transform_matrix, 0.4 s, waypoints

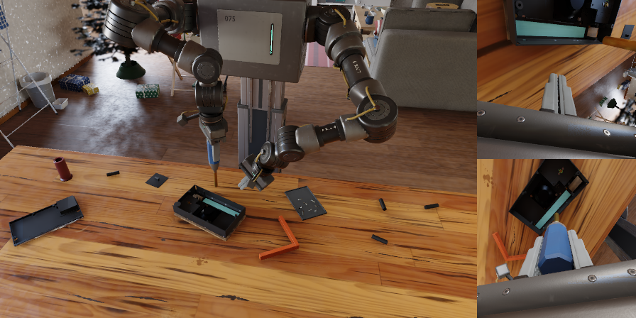R 437 -32 249, 0 0 -100, -77 -64 0, 34. L 399 51 101, -14 -53 -83, -35 -76 54, 1. Base. Camera 1221 291 892, -75 -23 -62, -28 96 -2
right matrix: 0.637 -0.771 0.001 0.437 -0.771 -0.637 -0.005 -0.032 0.005 0.002 -1.000 0.249; gripper: 0.034
left matrix: 0.925 -0.354 -0.138 0.399 -0.370 -0.761 -0.533 0.051 0.084 0.544 -0.835 0.101; gripper: 0.001
base: 0.000 0.000 0.000

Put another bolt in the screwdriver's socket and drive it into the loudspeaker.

right matrix: 0.147 -0.989 -0.002 0.416 -0.989 -0.147 -0.006 0.009 0.006 0.003 -1.000 0.264; gripper: 0.000
left matrix: 0.960 0.261 -0.104 0.369 0.198 -0.892 -0.406 0.085 -0.199 0.369 -0.908 0.097; gripper: 0.011
base: 0.000 0.000 -0.001
